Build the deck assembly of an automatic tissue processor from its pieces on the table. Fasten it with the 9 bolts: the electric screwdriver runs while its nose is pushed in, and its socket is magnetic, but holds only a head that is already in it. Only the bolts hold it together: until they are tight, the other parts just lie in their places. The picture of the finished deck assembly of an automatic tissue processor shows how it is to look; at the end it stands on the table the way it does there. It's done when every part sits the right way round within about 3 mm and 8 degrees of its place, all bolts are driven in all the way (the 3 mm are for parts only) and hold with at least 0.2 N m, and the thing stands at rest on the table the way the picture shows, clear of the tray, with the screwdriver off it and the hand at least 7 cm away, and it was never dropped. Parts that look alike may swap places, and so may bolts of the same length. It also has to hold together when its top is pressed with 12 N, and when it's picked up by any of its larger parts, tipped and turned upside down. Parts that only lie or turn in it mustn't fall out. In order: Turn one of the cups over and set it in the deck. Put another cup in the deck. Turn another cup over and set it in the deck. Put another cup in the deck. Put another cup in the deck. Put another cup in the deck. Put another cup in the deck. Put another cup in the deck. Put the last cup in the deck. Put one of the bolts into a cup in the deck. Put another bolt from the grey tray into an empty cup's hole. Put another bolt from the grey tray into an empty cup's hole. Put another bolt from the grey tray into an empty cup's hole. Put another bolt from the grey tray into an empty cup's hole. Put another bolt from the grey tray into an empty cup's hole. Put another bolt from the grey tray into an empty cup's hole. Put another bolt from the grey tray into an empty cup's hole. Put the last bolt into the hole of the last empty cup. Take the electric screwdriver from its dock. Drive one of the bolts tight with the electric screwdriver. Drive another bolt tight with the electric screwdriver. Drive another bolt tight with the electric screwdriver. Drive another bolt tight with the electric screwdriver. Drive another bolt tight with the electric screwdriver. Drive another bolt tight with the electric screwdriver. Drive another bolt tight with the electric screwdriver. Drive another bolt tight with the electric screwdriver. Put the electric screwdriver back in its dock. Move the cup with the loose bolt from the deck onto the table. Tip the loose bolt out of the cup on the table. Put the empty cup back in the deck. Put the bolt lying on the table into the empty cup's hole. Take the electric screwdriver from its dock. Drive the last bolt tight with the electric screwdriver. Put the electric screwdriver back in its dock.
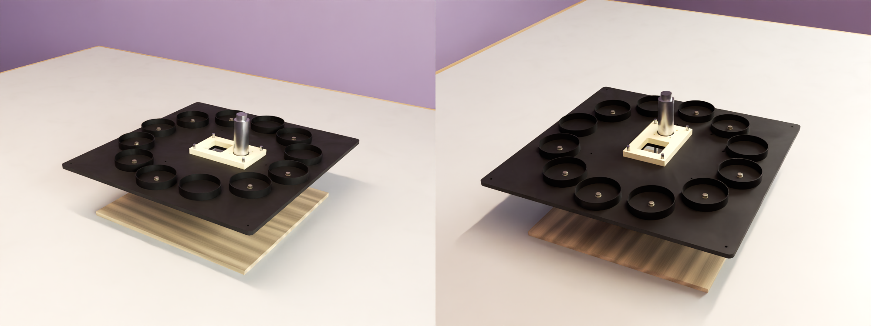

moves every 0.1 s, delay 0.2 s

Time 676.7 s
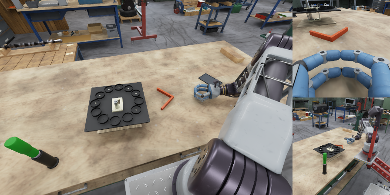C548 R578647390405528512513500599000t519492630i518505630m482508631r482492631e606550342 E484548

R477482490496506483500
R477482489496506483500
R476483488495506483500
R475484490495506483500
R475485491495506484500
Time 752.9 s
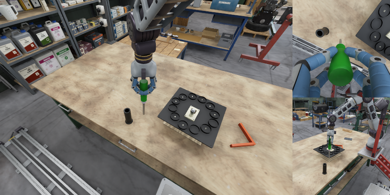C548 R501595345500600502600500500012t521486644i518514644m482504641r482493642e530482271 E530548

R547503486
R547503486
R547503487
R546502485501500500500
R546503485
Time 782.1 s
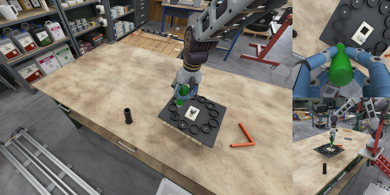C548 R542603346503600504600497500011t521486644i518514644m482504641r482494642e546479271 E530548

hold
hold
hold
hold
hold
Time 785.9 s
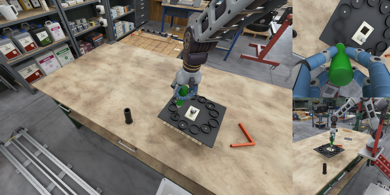C548 R542603346503600504600497500011t521486644i518514644m482504641r482494642e546479271 E530548

hold
R500503500
hold
R500503500
hold
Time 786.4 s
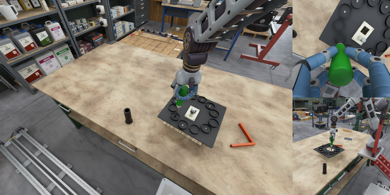C548 R542603346503600504600497500011t521486644i518514644m482504641r482494642e546480272 E530548

R500504500
hold
hold
hold
hold
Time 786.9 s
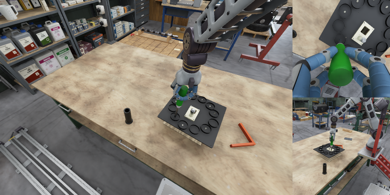C548 R542604346503600504600497500011t521486644i518514644m482504641r482494642e546480272 E530548

hold
hold
R501504500
hold
R500503499
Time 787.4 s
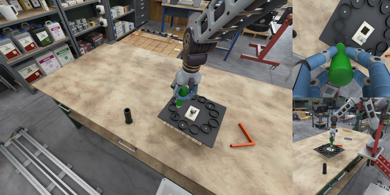C548 R542604346503600504600497500011t521486644i518514644m482504641r482494642e546480272 E530548

hold
R500503500
hold
hold
R500503499
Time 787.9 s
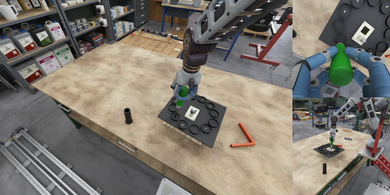C548 R542604346503600504600497500011t521486644i518514644m482504641r482494642e546480272 E530548

hold
R500503500
R500504500
Rt497526485
hold
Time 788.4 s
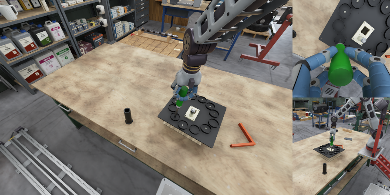C548 R542604346503600504600497500011t521486644i518513644m482504641r482495642e546480272 E530548

hold
hold
hold
hold
R500501500
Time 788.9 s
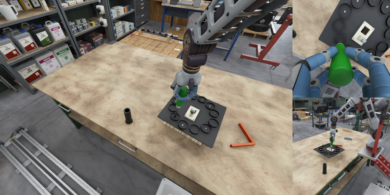C548 R542605346503600504600497500011t521486644i518514644m482504641r482494642e546480272 E530548

R500497500
R500494500
R500494500
R500492500
R500492500
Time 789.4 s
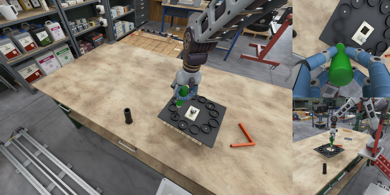C548 R542603345503600504600497500011t521486644i518514644m482504641r482494642e546480272 E530548

R501491503
R502489509
R505488520
R507488533
R509493542
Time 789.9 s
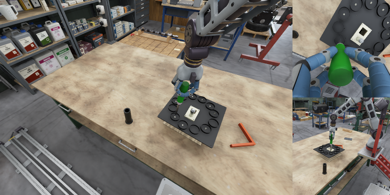C548 R542599348503600504600497500011t521486644i518514644m482504641r482494642e547479270 E530548

R510501545
R509507539
R506508528500500501500
R504506516
R502503507500500500500
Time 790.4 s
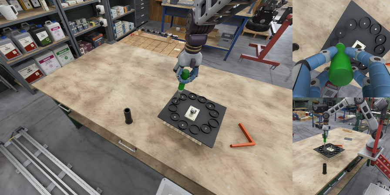C548 R547598369502600503600498500011t521486644i518514644m482504641r482494642e548487284 E530548

hold
hold
hold
hold
hold
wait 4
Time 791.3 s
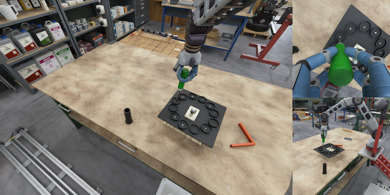C548 R548600371502600503600498500011t521486644i518514644m482504641r482494642e549490288 E530548

R500499499501500500500
R500500494503500500500
R501501488506500500500
R501501483509500501500
R500502481511500501500
R500503480512500500500
R501504480511500500500
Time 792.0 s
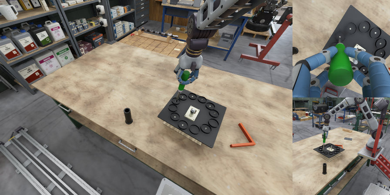C548 R548601367502599511600499500011t521486644i518514644m482504641r482494642e549486282 E530548

R502504481510500500500
R501504485508500500500
R500502491
R500500497501500500500
hold
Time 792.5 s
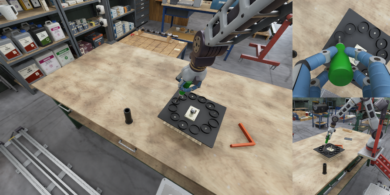C548 R548603358501595530600499499011t521486644i518513644m482504641r482494642e549479270 E530548

R500499500
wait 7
R500499501
R500498503
R500498505
R500499506
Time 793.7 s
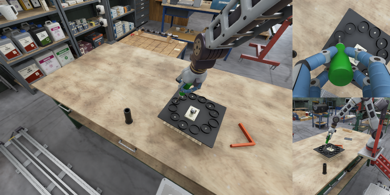C548 R548603358502595531600499499011t521486644i518513644m482504641r482494642e549479270 E530548

R500501505
R500501504
R500500503
hold
hold
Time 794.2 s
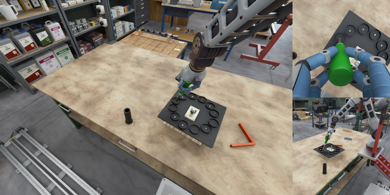C548 R548603360502595531600499499011t521486644i518513644m482504641r482494642e549480272 E530548

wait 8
R500500500
hold
R500500500
R500500500
R500501500
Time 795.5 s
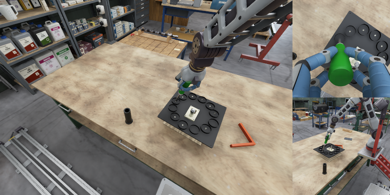C548 R548604361502595531600499499011t521486644i518513644m482504641r482494642e549480272 E530548

hold
R500500500
R500500500
hold
R500500499
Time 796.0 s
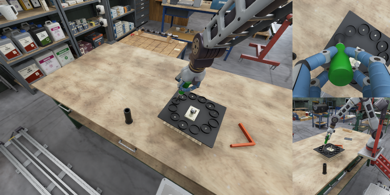C548 R548604361502595531600499499011t521486644i518513644m482504641r482494642e549480273 E530548

hold
R500501500
hold
hold
R500501500
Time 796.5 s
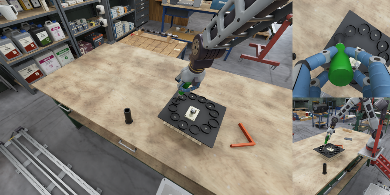C548 R548605361502595531600499499011t521486644i518513644m482504641r482494642e549480273 E530548

hold
R500500500
hold
hold
hold
hold
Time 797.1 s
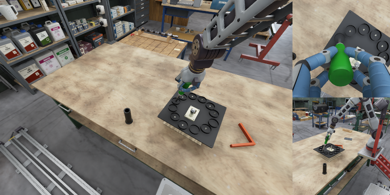C548 R548605361502595531600499499011t521486644i518513644m482504641r482494642e549480273 E530548

hold
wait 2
R499502501
R499503501
R500504501
R500504501
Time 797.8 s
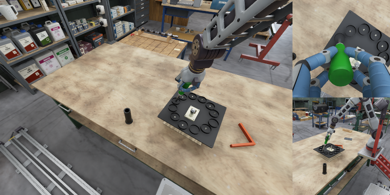C548 R548605361502595531600499499011t521486644i518514644m482504641r482494642e549480273 E530548

hold
hold
hold
hold
R500500500
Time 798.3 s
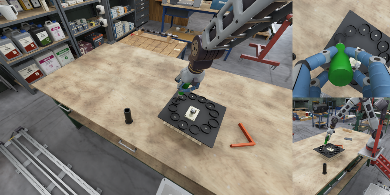C548 R548606361502595531600499499011t521486644i518514644m482504641r482494642e549481274 E530548

R500499500
hold
hold
hold
hold
hold
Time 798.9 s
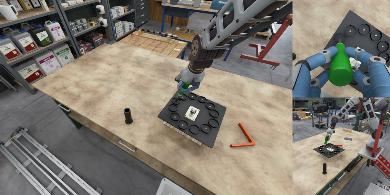C548 R548605361502595531600499499011t521486644i518514644m482504641r482494642e549480273 E530548

hold
hold
hold
hold
hold
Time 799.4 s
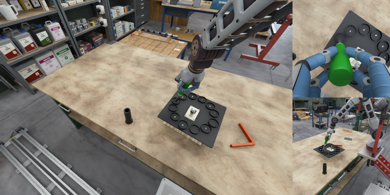C548 R548605361502595531600499499011t521486644i518514644m482504641r482494642e549480273 E530548

hold
R500499505498500500500
R500497511494500500500
R500497514492500500500
R499498515492500500500
R499500515492500500500
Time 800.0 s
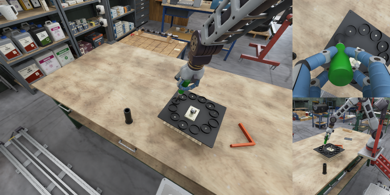C548 R548604364502597525600499499011t521486644i518514644m482504641r482494642e549482275 E530548

R499500514492500500500
R500500513493500500500
R500500512494500500500
R500501510494500500500
R499501509495500500500
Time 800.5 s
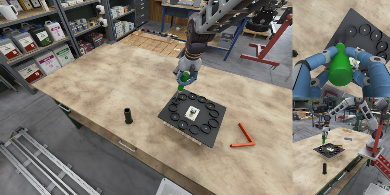C548 R548603371502599512600498500011t521486644i518513644m482504641r482494642e549487284 E530548

R499501508496500500500
R500501506497500500500
R500500504498500500500
hold
R500501501499500500500
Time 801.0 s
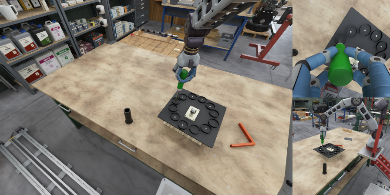C548 R548603374502600504600498500011t521486644i518513644m482504641r482494642e549492290 E530548

hold
hold
hold
hold
hold
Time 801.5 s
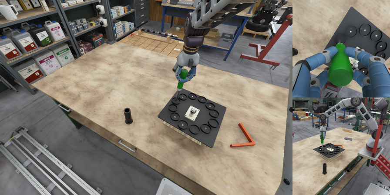C548 R548603375502600502600498500011t521486644i518513644m482504641r482494642e549493292 E530548

hold
hold
hold
hold
hold
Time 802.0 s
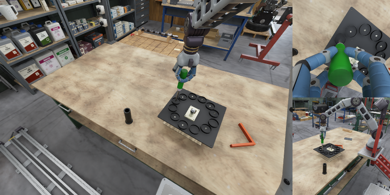C548 R548603375502600503600498500011t521486644i518513644m482504641r482494642e549493291 E530548

hold
R500503500
hold
R500503500
hold
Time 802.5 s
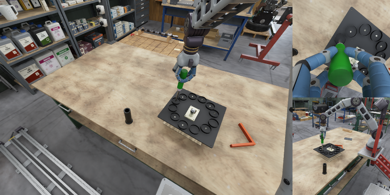C548 R548603375502600503600498500011t521486644i518513644m482504641r482494642e549493292 E530548

R500503500
hold
R500504500
hold
hold
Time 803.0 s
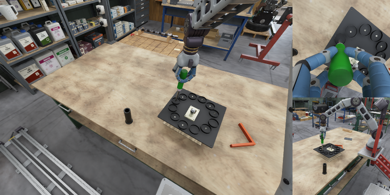C548 R548603375502600503600498500011t521486644i518513644m482504641r482494642e549493292 E530548

hold
hold
hold
R500504500
hold
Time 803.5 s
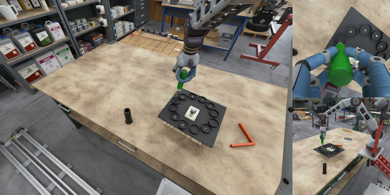C548 R548604375502600503600498500011t521486644i518513644m482504641r482494642e549493292 E530548

hold
hold
hold
hold
hold
